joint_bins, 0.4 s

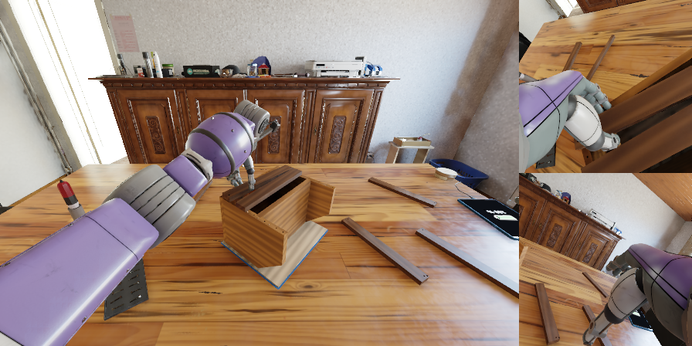R joints 29 73 15 122 55 -49 35, 539 -350 302, 51 13 -85, 86 0 52, 96, tips 15 -12 123, 21 106 124, 4 106 125, -13 107 122. L joints 109 12 -46 41 27 -101 75, 699 209 214, -9 -22 -97, -46 -85 23, 43, tips 15 -18 125, 23 -76 126, 7 -76 126, -10 -40 66. Torso joints 391. Base. Head 15 28. Camera 187 24 539, 86 23 -47, 26 -97 0

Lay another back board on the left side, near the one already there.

128 128 128 128 128 128 128 255 128 128 128 128 128 128 128 128 128 128 128 128 133 121 132 114 132 125 127 116 128 128 128 128 128 128 128 128 128 128 128 128 128 128 128 128 128 128
